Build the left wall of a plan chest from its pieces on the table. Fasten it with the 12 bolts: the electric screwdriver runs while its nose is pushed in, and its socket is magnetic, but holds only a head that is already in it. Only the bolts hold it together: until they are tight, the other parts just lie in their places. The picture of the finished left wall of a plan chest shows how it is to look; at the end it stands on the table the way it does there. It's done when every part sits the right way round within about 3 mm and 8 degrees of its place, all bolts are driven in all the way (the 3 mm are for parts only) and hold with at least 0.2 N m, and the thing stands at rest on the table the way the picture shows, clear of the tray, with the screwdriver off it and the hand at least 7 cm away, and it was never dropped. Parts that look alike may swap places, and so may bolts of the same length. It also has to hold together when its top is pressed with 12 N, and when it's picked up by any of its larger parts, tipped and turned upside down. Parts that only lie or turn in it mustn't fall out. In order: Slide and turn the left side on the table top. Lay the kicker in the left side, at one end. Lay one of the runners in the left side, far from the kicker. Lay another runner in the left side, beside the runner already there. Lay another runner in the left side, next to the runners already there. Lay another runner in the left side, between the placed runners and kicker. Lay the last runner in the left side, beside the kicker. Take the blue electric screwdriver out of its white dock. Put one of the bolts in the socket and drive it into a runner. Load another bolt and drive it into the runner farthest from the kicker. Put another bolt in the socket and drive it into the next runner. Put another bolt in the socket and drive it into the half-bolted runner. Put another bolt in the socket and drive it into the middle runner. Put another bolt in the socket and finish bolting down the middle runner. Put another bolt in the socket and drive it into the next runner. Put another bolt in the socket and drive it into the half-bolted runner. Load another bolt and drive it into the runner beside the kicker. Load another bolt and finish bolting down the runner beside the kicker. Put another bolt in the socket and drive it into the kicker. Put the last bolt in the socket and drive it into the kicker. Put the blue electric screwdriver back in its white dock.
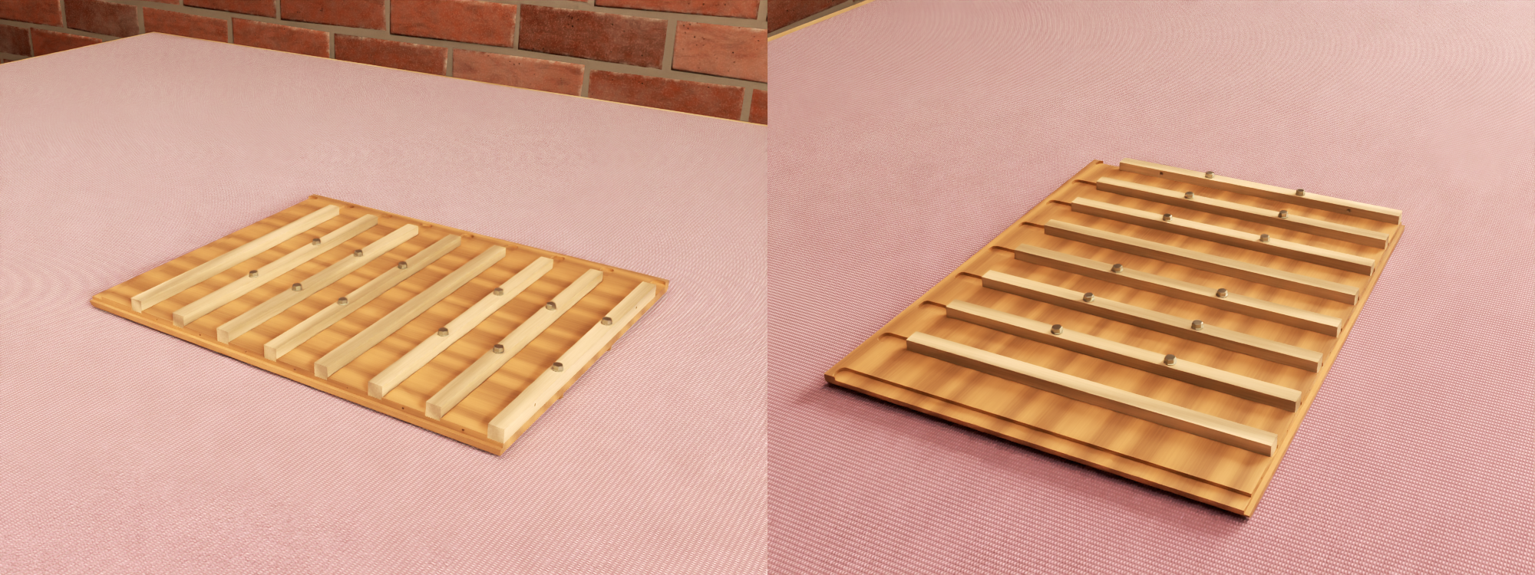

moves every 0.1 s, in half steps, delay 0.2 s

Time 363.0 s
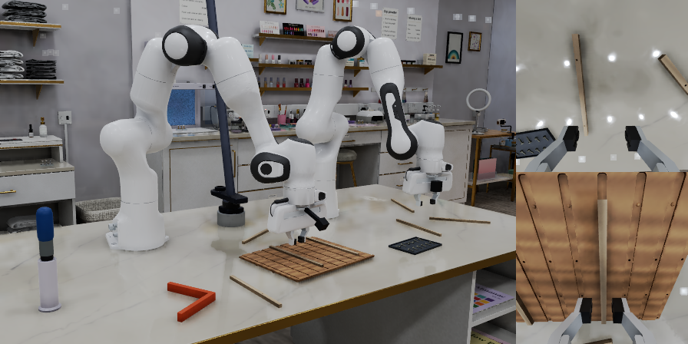C510 R529617610499600500423499436022e454480623 L650611705499600500589501546052e586470728

hold
hold
hold
hold
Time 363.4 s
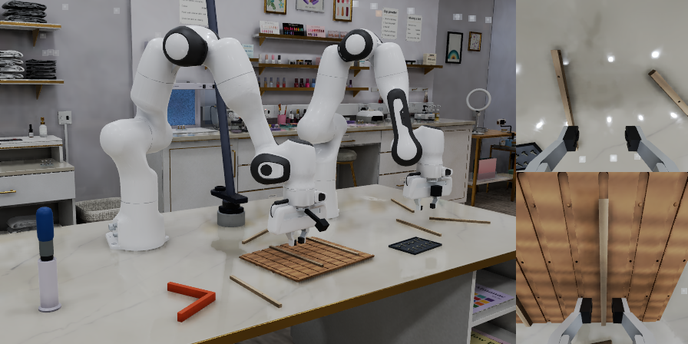C510 R529618610499600500423499436022e455481623 L652615710500600500589500546052e590472726

hold
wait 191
R499502499 L500500494501502501472
R499506499 L499502484504502502500
R497512500 L499506469508500503500
